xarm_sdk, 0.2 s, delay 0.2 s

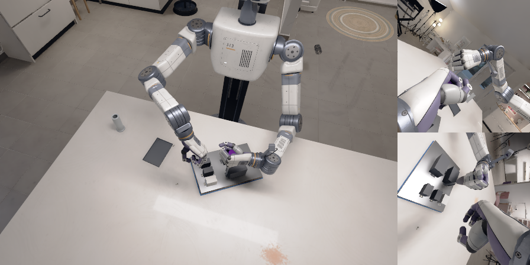R 674 -51 980, 49 -12 -86, -19 95 -24, 3, tips 18 33 106, 18 60 108, 6 43 74, -10 40 66, -21 39 59. L 555 31 993, -48 -88 2, -87 47 -15, 0, tips 37 -65 101, 20 -36 70, 6 -34 70, -9 -29 68, -21 -28 67. Base. Camera 1045 81 1784, -54 -16 -83, -30 95 2
right.set_servo_cartesian([673.8, -50.6, 980.0, -164.7, 26.3, -161.9])
right.set_gripper_position(30)
right.move_thumb(17.6, 33.5, 106.3)
right.move_index(18.0, 60.5, 108.0)
right.move_middle(6.5, 43.2, 74.1)
right.move_ring(-9.8, 40.3, 66.0)
right.move_little(-21.3, 38.9, 59.5)
left.set_servo_cartesian([554.5, 31.5, 993.4, -84.1, -81.0, 145.3])
left.set_gripper_position(0)
left.move_thumb(36.8, -65.4, 101.2)
left.move_index(20.1, -36.3, 70.0)
left.move_middle(5.5, -34.4, 70.3)
left.move_ring(-8.7, -29.2, 68.0)
left.move_little(-21.0, -27.9, 67.4)
base.move(0.0, 0.0, 0.0)

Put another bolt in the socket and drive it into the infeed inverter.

right.set_servo_cartesian([674.1, -50.4, 979.8, -164.7, 26.3, -161.9])
right.set_gripper_position(33)
right.move_thumb(17.4, 33.1, 106.8)
right.move_index(18.3, 60.2, 107.8)
right.move_middle(6.4, 43.4, 73.9)
right.move_ring(-9.8, 40.3, 66.1)
right.move_little(-21.3, 39.0, 59.3)
left.set_servo_cartesian([550.7, 31.5, 992.1, -88.2, -80.5, 149.3])
left.move_thumb(34.8, -69.4, 100.2)
left.move_index(21.7, -43.4, 56.2)
left.move_middle(5.5, -42.4, 56.5)
left.move_ring(-10.5, -42.0, 49.5)
left.move_little(-22.8, -40.6, 47.0)
base.move(0.0, -0.2, 0.0)
